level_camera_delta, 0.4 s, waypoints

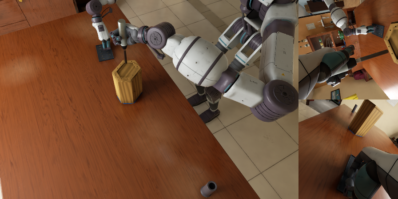R -272 1003 1074, 0 100 -2, 31 -2 -95, 0, tips 24 46 133, 27 71 135, 9 54 93. L -169 633 694, -90 39 -21, 21 -3 -98, 0, tips 83 -118 97, 31 -53 99, 8 -45 84. Base. Camera 1008, 0 83 55, 100 -1 0

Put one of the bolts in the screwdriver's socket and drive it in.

R500503501500500500500t500500500i500500500m500500500 L500499500500500499500t500500501i500500494m500497494 B500500500
